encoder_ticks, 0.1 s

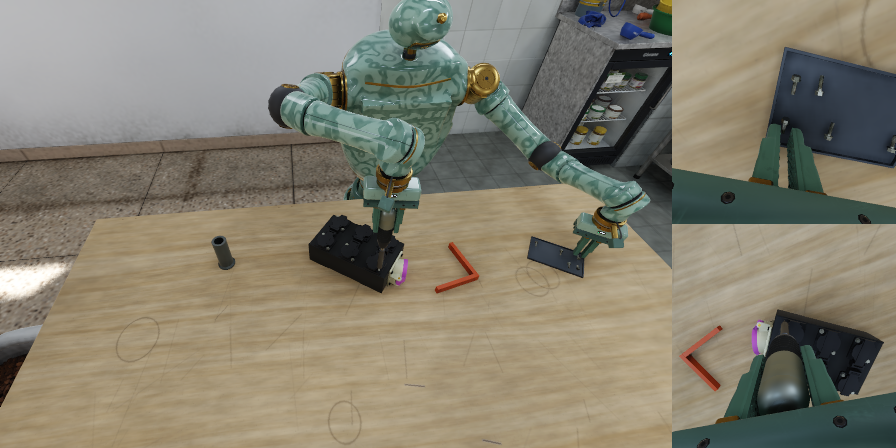R joints 125 25 -101 74 -110 113 20, 607 -153 245, 4 0 -100, -16 -99 0, 34. L joints 55 41 -16 72 96 -137 -163, 568 463 24, 0 0 -100, -58 -82 0, 9. Torso joints 211. Base. Camera 1116 -328 797, -69 8 -72, 12 99 1
3468,2331,903,2892,793,3330,2277,34,2678,2519,1865,2872,3140,485,192,9,211,0,0,2048

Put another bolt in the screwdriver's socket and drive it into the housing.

3469,2332,903,2891,793,3331,2277,24,2675,2516,1867,2869,3129,494,181,10,211,0,0,2048
